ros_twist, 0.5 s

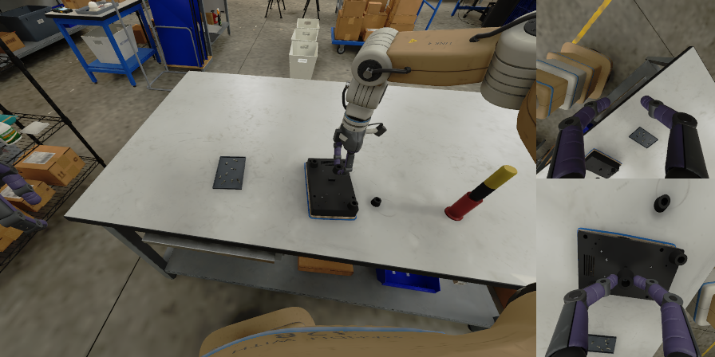R 464 -333 107, 0 0 -100, -98 18 0, 19, tips 0 -18 146, 0 18 146. L 370 290 278, 0 1 -100, 90 43 0, 44, tips 0 30 146, 0 -30 146. Base. Head -15 50. Camera 99 -20 574, 62 -17 -77, -26 -97 0

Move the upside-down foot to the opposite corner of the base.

right_twist: {linear: {x: -0.045, y: 0.050, z: 0.002}, angular: {x: 0.00, y: -0.01, z: -1.30}}
right_gripper: {position: 0.004}
right_thumb: {thumb_x: 0.000, thumb_y: 0.000, thumb_z: 0.000}
right_index: {index_x: 0.000, index_y: 0.000, index_z: 0.000}
left_twist: {linear: {x: 0.000, y: 0.000, z: 0.000}, angular: {x: 0.00, y: 0.00, z: 0.00}}
left_gripper: {position: 0.044}
left_thumb: {thumb_x: 0.000, thumb_y: 0.000, thumb_z: 0.000}
left_index: {index_x: 0.000, index_y: 0.000, index_z: 0.000}
cmd_vel: {linear: {x: 0.000, y: 0.000}, angular: {z: 0.000}}
head: {pan: 0.00, tilt: 0.00}
